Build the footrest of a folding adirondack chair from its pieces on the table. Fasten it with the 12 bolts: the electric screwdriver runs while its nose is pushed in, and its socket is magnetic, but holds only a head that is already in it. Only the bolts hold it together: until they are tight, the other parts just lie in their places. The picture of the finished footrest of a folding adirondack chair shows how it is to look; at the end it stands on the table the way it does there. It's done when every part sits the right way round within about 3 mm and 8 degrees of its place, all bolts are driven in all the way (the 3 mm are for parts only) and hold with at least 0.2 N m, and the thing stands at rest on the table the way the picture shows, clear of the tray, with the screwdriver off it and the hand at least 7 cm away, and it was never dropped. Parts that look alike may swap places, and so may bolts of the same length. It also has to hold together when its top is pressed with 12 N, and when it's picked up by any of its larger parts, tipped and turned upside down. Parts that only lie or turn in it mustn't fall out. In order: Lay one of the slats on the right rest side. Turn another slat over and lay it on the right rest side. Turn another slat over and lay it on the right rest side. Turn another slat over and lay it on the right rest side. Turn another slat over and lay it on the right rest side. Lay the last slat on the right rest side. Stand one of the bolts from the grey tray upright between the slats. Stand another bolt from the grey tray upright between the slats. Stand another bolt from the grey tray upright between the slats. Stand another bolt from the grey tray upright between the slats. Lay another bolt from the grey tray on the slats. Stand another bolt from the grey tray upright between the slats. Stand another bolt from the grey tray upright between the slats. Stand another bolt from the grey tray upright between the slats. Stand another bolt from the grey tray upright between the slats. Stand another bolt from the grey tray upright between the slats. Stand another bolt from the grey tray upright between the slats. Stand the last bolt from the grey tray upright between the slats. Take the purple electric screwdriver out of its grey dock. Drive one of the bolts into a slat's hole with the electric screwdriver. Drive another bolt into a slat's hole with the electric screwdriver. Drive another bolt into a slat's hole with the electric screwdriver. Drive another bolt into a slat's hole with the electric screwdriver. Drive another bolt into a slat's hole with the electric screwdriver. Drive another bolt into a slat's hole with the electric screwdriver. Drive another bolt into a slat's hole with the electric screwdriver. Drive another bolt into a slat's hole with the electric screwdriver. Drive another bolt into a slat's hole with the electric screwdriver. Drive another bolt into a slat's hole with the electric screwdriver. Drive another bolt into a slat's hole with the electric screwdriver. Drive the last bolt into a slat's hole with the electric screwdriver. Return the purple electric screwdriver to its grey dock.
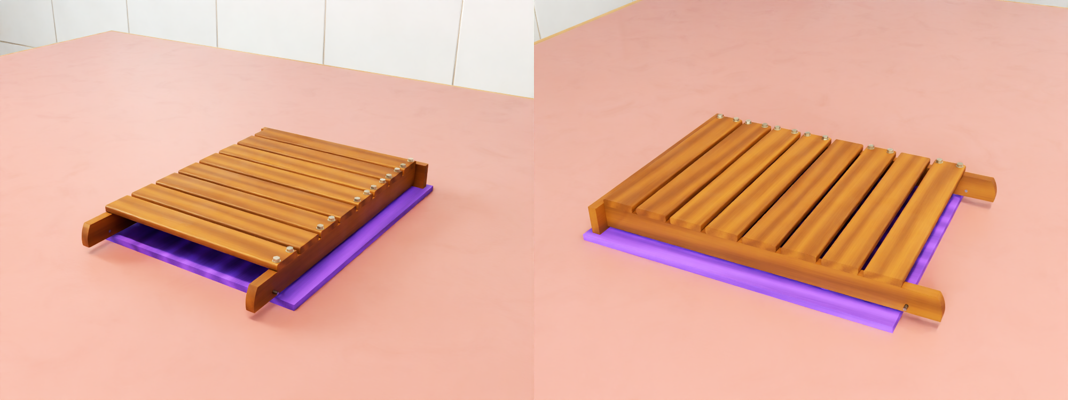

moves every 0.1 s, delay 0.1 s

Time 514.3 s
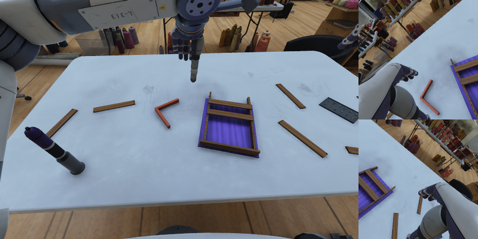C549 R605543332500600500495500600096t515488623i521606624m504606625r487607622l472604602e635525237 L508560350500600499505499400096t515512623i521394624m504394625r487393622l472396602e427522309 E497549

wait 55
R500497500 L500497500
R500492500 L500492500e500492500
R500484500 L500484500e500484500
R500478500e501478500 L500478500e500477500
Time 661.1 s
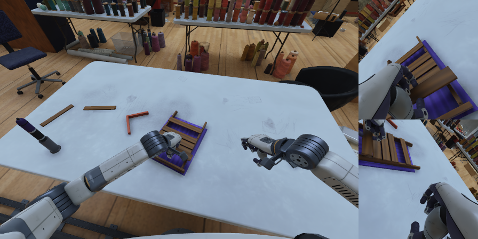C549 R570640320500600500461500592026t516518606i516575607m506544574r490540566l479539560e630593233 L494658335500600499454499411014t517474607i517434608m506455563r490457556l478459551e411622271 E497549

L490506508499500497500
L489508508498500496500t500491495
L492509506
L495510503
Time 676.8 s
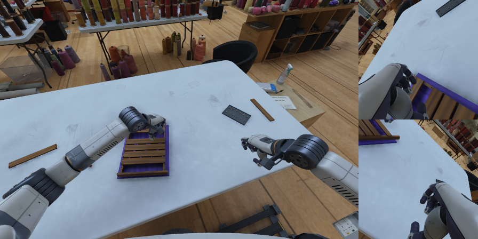C549 R570640320500600500461500592026t516518606i516575607m506544574r490540566l479539560e630593233 L474650355500600499454499411027t516482607i516424607m506456574r490459566l479461559e402612278 E497549

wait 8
L498500500
L490500499500498500500
L479501497500496500500
L465502495500493500500
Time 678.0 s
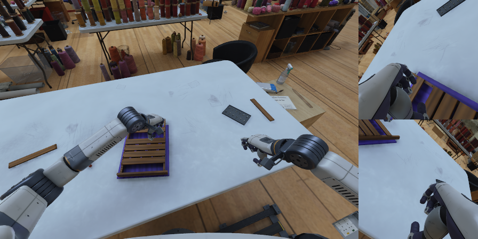C549 R570640320500600500461500592026t516518606i516575607m506544574r490540566l479539560e630593233 L471650355500600499456499410027t516482607i516424607m506456574r490459566l479461559e401612277 E497549

L455502493500491500500
L447501493500490500500
L444500492500489500500
L444501492500489500500
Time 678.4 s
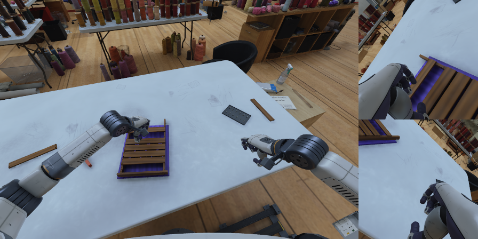C549 R570640320500600500461500592026t516518606i516575607m506544574r490540566l479539560e630593233 L451651352500600500469500405027t516482607i516424607m506456574r490459566l479461559e388609266 E497549

L445501492500489500500
L444502492500489500500
L443502492500489500500
L443503492500489500500
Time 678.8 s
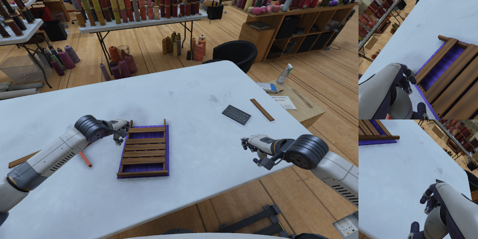C549 R570640320500600500461500592026t516518606i516575607m506544574r490540566l479539560e630593233 L428651349501600500483500401027t516482607i516424607m506456574r490459566l479461559e377603255 E497549

L444502493500489500500e478477478
L444503492500489500500
L444503492500489500500
L444503492500489500500
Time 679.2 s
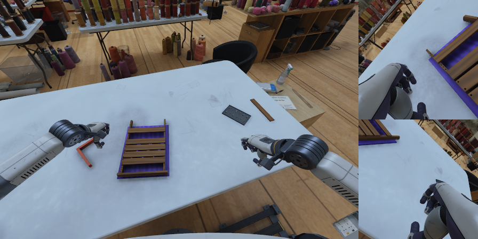C549 R570641320500600500461500592026t516518606i516575607m506544574r490540566l479539560e630593233 L409652346501600500496500400027t516482607i516424607m506456574r490459566l479461559e371597249 E497549

L444501492500489500500
L444500492499489500500
L444500492499489501500
L444500492500489501500
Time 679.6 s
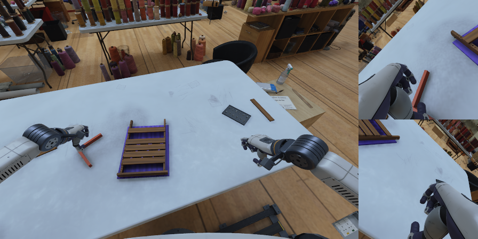C549 R570641320500600500461500592026t516518606i516575607m506544574r490540566l479539560e630593233 L387653343501600499512499401027t516482607i516424607m506456574r490459566l479461559e365588242 E497549

L443501492500489500500
L444502493500489500500
L445503493500489500500
L445503493500489501500
